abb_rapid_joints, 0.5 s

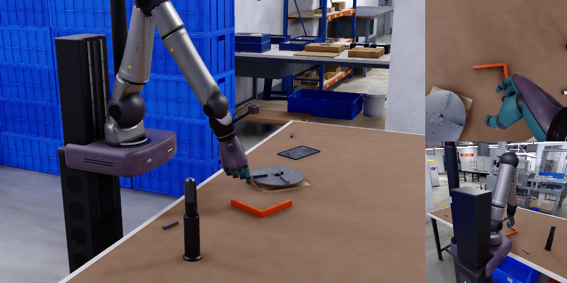R joints 5 19 12 130 19 15 51, 411 107 101, -6 67 -74, 53 -60 -60, 40, tips 15 9 124, 15 85 126, 6 44 74, -10 40 66, -21 40 60. Torso joints 631. Base. Camera 1053 -1382 682, -43 85 -29, 89 45 -1
MoveAbsJ [5.4,19.2,12.1,130.4,18.9,14.9,50.8], vmax, fine, tool0;
g_MoveTo 40.3;
Set_thumb [15.4,8.8,124.5];
Set_index [15.3,84.6,125.6];
Set_middle [6.1,43.6,74.4];
Set_ring [-9.7,40.2,66.2];
Set_little [-20.7,39.5,59.6];
Set_torso [631.2];
Set_base [0.0,0.0,0.0];

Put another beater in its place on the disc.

MoveAbsJ [2.1,24.5,-1.1,119.5,5.6,41.9,59.3], vmax, fine, tool0;
g_MoveTo 40.4;
Set_thumb [15.9,9.1,124.4];
Set_index [15.3,84.7,125.6];
Set_middle [6.1,43.5,75.1];
Set_ring [-9.7,39.9,66.7];
Set_little [-20.6,39.5,59.7];
Set_base [0.1,0.2,0.0];
